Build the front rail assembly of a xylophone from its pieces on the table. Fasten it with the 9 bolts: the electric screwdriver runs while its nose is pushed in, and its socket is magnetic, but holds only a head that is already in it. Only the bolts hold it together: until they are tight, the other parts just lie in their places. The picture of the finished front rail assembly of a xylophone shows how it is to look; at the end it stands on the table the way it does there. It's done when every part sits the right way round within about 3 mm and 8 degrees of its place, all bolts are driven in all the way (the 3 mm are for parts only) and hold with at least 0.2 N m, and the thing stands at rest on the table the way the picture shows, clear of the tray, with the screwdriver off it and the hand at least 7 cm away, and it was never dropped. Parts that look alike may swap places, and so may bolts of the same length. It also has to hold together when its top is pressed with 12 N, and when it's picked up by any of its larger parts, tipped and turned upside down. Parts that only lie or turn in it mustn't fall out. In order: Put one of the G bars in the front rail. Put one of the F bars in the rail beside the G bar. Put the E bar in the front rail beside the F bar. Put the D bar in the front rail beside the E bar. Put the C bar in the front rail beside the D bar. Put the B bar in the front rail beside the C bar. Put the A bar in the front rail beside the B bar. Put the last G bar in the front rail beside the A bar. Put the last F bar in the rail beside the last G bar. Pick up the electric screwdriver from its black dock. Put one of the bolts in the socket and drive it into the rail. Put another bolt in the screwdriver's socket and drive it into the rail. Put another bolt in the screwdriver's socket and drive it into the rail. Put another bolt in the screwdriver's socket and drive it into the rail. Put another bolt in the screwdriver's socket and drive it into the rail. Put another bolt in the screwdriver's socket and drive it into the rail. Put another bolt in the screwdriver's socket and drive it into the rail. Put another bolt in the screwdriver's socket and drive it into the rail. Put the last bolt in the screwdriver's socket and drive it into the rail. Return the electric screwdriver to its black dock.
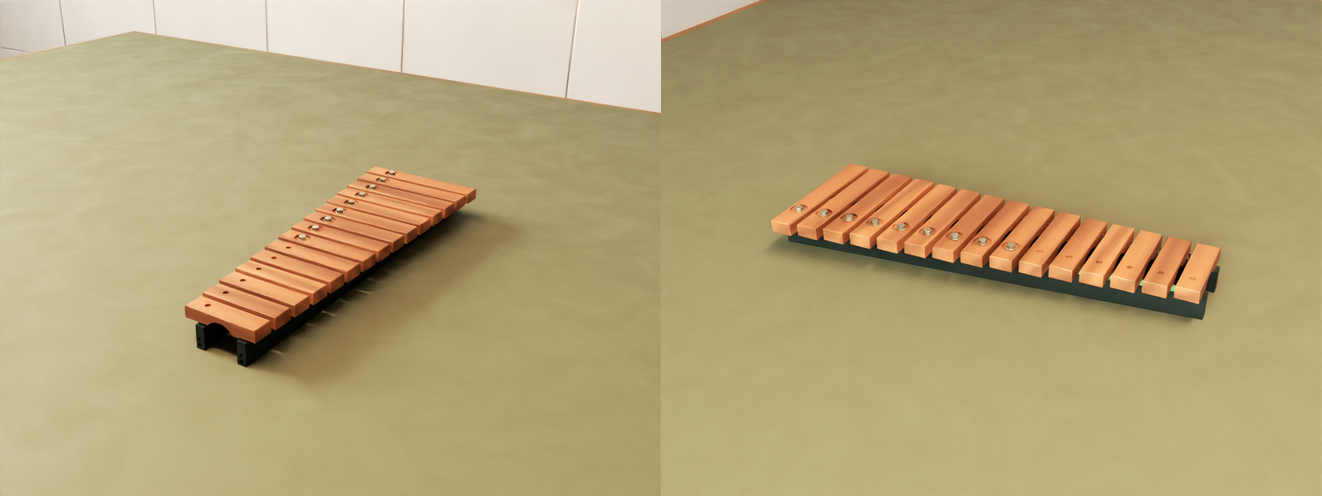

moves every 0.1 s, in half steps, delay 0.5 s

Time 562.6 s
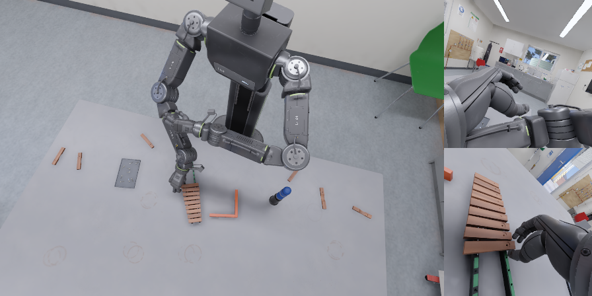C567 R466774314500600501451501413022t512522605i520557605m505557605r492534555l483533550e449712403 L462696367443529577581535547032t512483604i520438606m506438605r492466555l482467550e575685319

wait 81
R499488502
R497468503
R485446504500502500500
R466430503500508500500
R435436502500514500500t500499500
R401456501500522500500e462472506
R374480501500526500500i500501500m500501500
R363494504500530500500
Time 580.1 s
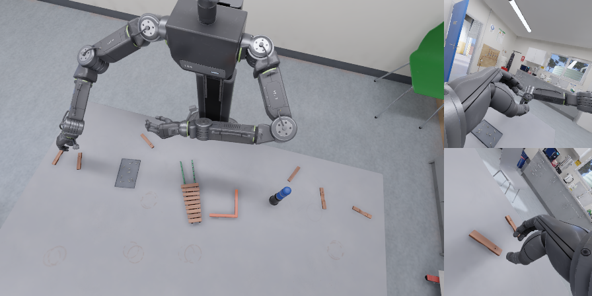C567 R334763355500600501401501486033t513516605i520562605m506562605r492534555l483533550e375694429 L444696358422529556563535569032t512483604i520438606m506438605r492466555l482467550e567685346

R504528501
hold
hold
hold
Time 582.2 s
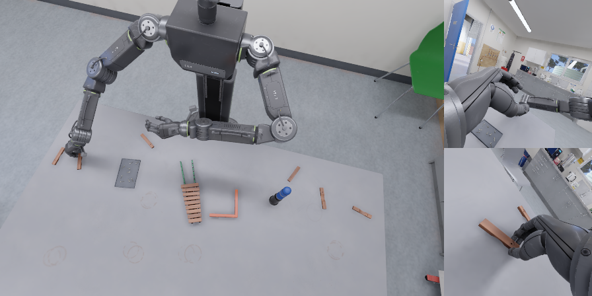C567 R334779354501600501401501486013t513525605i520551606m506551606r492534555l482533549e381703422 L444696358422529556563535569032t512483604i520438606m506438605r492466555l482467550e567685346

Rr500500498
R502494501r500500498l500501498
Ri498492497r500500498
Rr500501498l500501498
hold
Rl500501499
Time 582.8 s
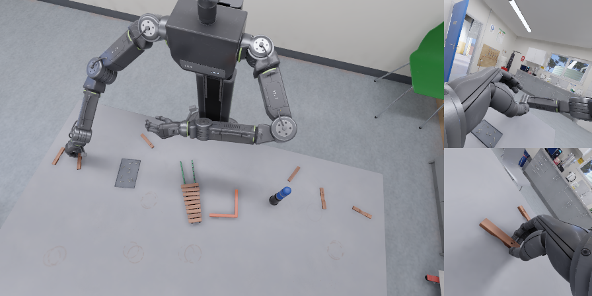C567 R334779354500600501401501486011t512527605i520551606m505551605r492534551l482533546e381703422 L444696358422529556563535569032t512483604i520438606m506438605r492466555l482467550e567685346

Ri499493498r499501499
hold
hold
Rm500493497r500501499
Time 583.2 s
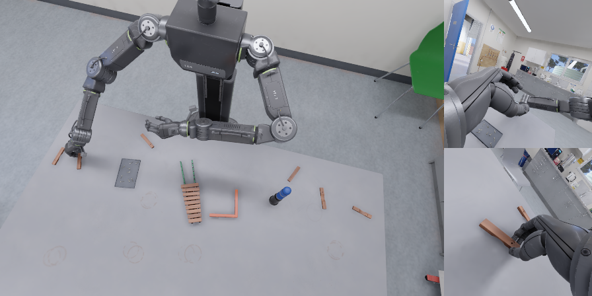C567 R334779354500600501401501486011t512527605i520551605m505551605r492534548l482534544e381702422 L444696358422529556563535569032t512483604i520438606m506438605r492466555l482467550e567685346

hold
hold
hold
Rt502515495
hold
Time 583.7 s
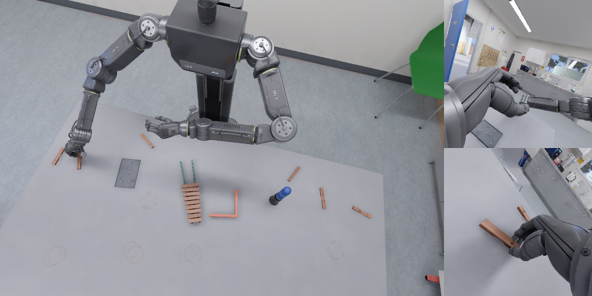C567 R334779354500600501401501486011t512527605i520551605m505551605r491535547l482535543e381702422 L444696358422529556563535569032t512483604i520438606m506438605r492466555l482467550e567685346

hold
hold
Ri499492497
hold
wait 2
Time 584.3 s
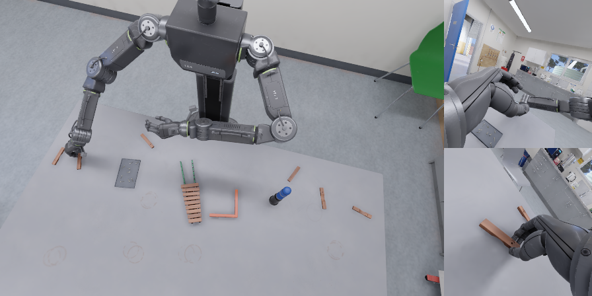C567 R334779354500600501401501486011t512527605i520551606m505551605r491536547l482535543e381702422 L444696358422529556563535569032t512483604i520438606m506438605r492466555l482467550e567685346

hold
hold
hold
hold
hold
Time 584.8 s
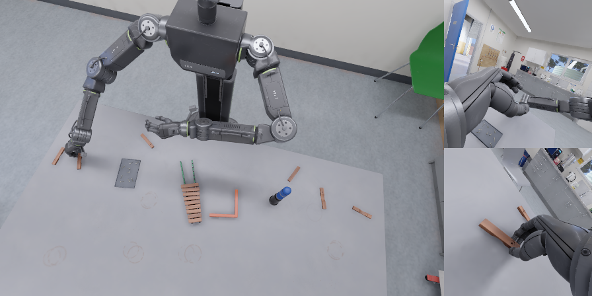C567 R334779354500600501401501486011t512527605i520551605m505551605r491536547l482535543e381702422 L444696358422529556563535569032t512483604i520438606m506438605r492466555l482467550e567685346

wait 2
R502488501
R502468501
R514450498500496500500
R537438492500490500500
R569444486500480498500
R600464479500472498500e485484522
R621484473500466500500
R634494468500462500500
R638496467500460500500
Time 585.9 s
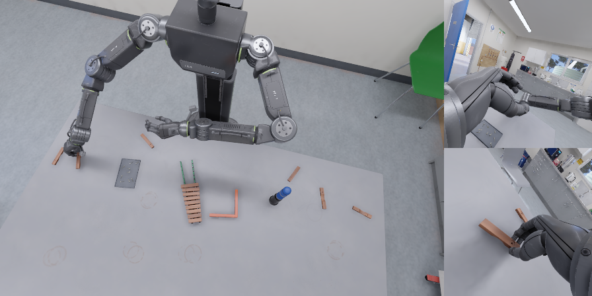C567 R335775354500600501401500485011t512527605i520551605m505551605r491536547l482535543e380701424 L444696358423529556563535569032t512483604i520438606m506438605r492466555l482467550e567685346

R640496468500460498500
R639498471500462498500
R637498471500462498500e519520477
R637498469500462500500
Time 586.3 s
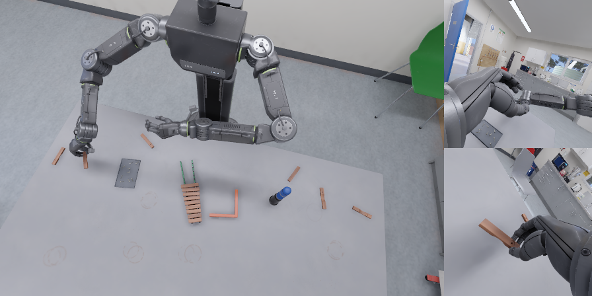C567 R346768351500600501404500474011t512527605i520551605m505551605r491536547l482535543e377698429 L444696358423529556563535569032t512483604i520438606m506438605r492466555l482467550e567685346

R637498469500460500500
R637498469500460500500
R635498472500462498500e531526459
R635498472500462498500
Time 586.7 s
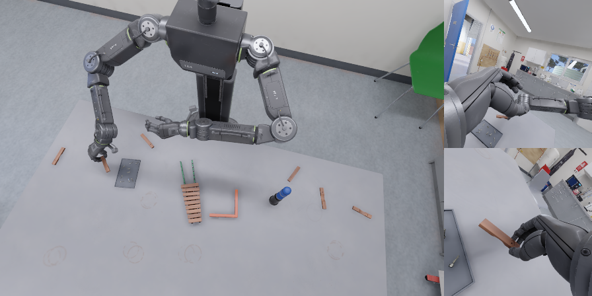C567 R372768345500600500413500450011t512527605i520551605m505551605r491536547l482535543e378701428 L444696358422529556563535569032t512483604i520438606m506438605r492466555l482467550e567685346

R635498470500462500500
R635498470500462500500
R635498470500462500500e548522446
R633498470500462498500
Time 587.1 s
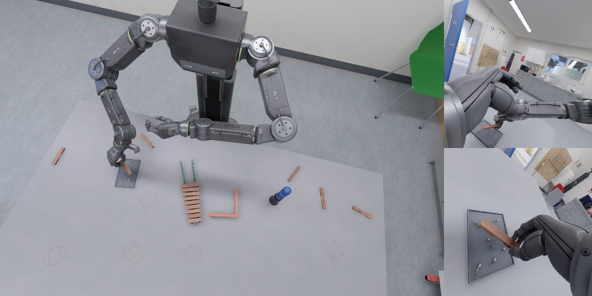C567 R396768339499600501427500431011t512527605i520551605m505551605r491536547l482535543e383705423 L444696358422529556563535569032t512483604i520438606m506438605r492466555l482467550e567685346

R630500469500462498500
R630500469500462500500
R632498468500462500500m499492496e563510440
R630498469500462500500
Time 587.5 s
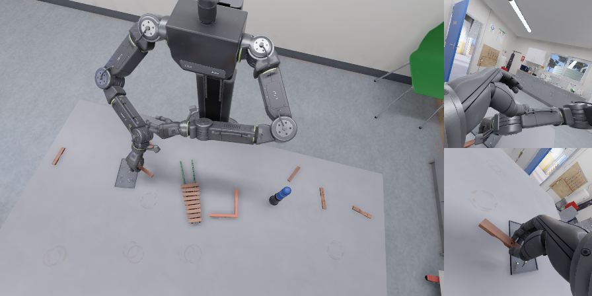C567 R419768334499600501445500417011t512527605i520551605m505551605r491536547l482535543e389710416 L444696358422529556563535569032t512483604i520438606m506438605r492466555l482467550e567685346

R623496471500464498500
R600498479500470498500m500493497
R561498488t502515495
R526498497
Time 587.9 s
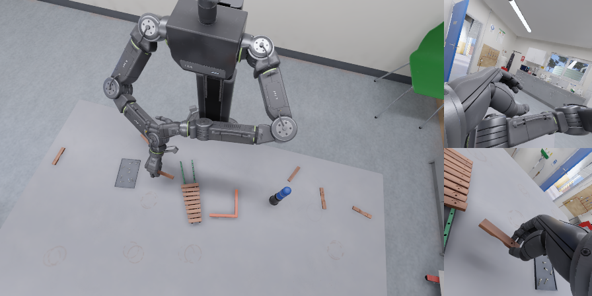C567 R441768328499600501465501406011t512527605i520551605m505551605r491536547l482535543e399713406 L445696358422529556563535569032t512483604i520438606m506438605r492466555l482467550e567685346

hold
hold
hold
hold
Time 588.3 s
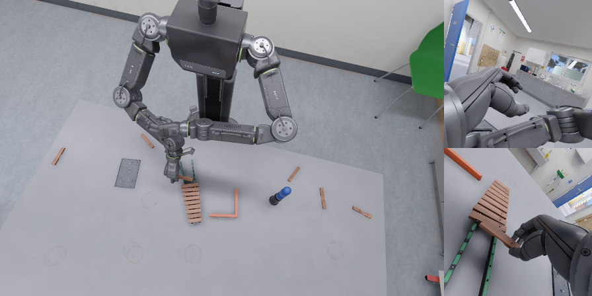C567 R463768323499600501485501401011t513527605i520551605m505551605r491536547l482535543e410714397 L445696358422529556563535569032t512483604i520438606m506438605r492466555l482467550e567685346

hold
hold
hold
hold
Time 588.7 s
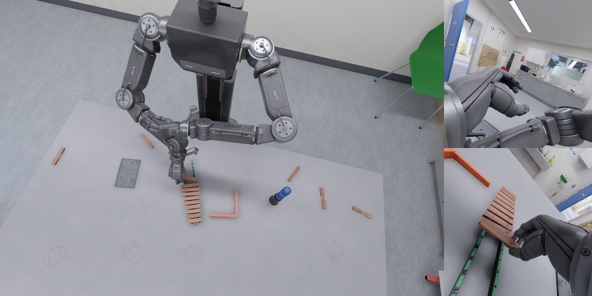C567 R466768322500600501489501401011t513527605i520551605m505551605r491536547l482535543e412715396 L445696358422529556563535569032t512483604i520438606m506438605r492466555l482467550e567685346

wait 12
Ri498492497
hold
hold
hold
hold
hold
hold
R500506500
R498514500
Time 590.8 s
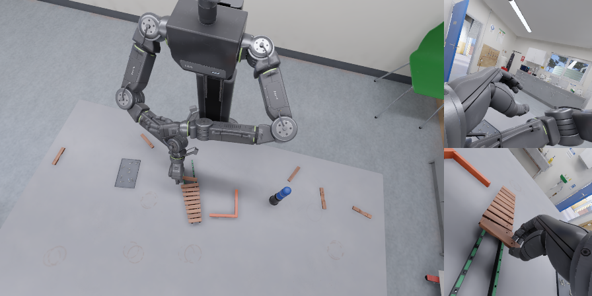C567 R466768322500600501489501401011t513527605i519551605m505551605r491536547l482535543e412715396 L445696358422529556563535569032t512483604i520438606m506438605r492466555l482467550e567685346

R498518500502500500500
R498518500t501515495
R498518500
R500522502
R505520503
R511514501
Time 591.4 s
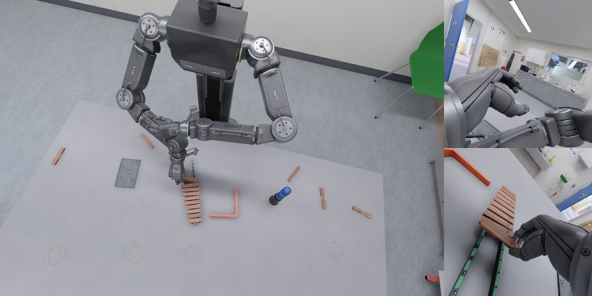C567 R466769322500600501489501401011t513527605i519551605m505551605r491536547l482535543e412715396 L445696358422529556563535569032t512483604i520438606m506438605r492466555l482467550e567685346

R513506501
hold
hold
hold
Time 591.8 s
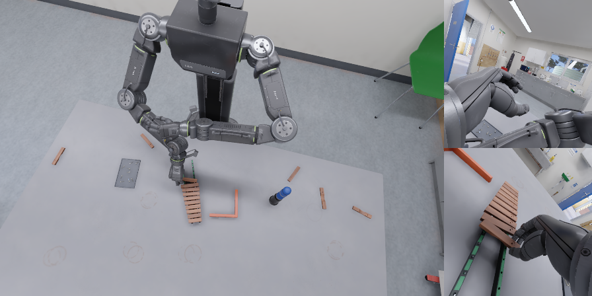C567 R466773322500600502489502401011t512527605i519550605m505551605r491536547l482535543e413716397 L445696358422529556563535569032t512483604i520438606m506438605r492466555l482467550e567685346

hold
R500498502
hold
hold
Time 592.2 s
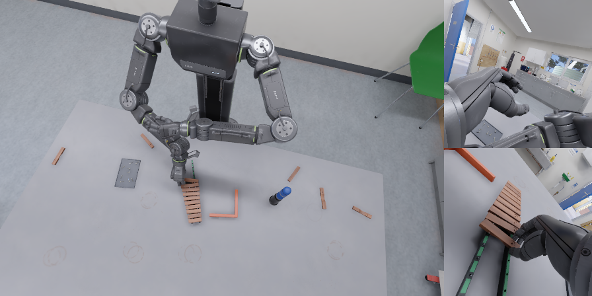C567 R467775322500600502489502401011t512527605i519550605m505551605r491536547l482535543e415717396 L445696358422529556563535569032t512483604i520438606m506438605r492466555l482467550e567685346

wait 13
Rt501511497i499494498m500495498
R499498504t500504499i500498499m500498499
R500498506t500499500i500501500m500501500
Rt500499500i500501500m500501500
Rt500498500i500502500m500502500
Rt500498500i500502500m500503500
Rt500497500i500504500m500504500
Ri500503500r500500501l500500501
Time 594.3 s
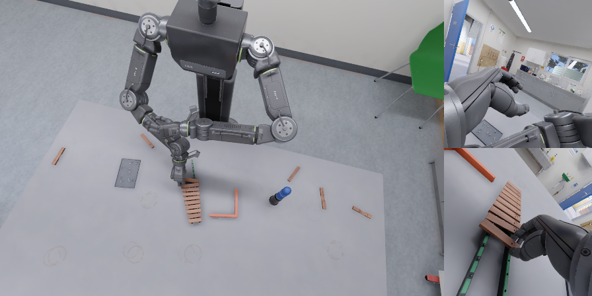C567 R467774322500600502489502401012t512526605i519551605m505551605r491536547l482535543e415717396 L445696358422529556563535569032t512483604i520438606m506438605r492466555l482467550e567685346

Rr500499503l500498502
Ri500501500l501498505
Rr500498505l500499503
R499500502r500500504l500500502
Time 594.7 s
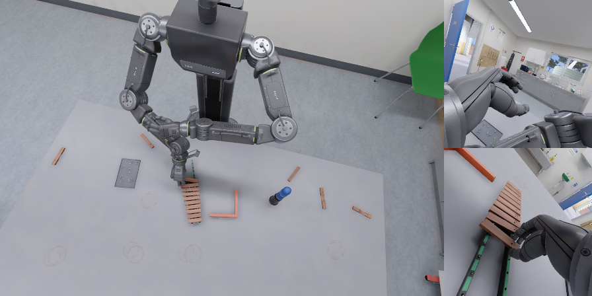C567 R467774323500600502489502401016t512524605i520553605m505553605r491536547l482535543e415717397 L445696358422529556563535569032t512483604i520438606m506438605r492466555l482467550e567685346

R497500503r500500503l500500501
R491500504t501500500r500500503l500500501
R489500505500502500500r500500502l500500501
R489500505500516500500l500500501e502500500
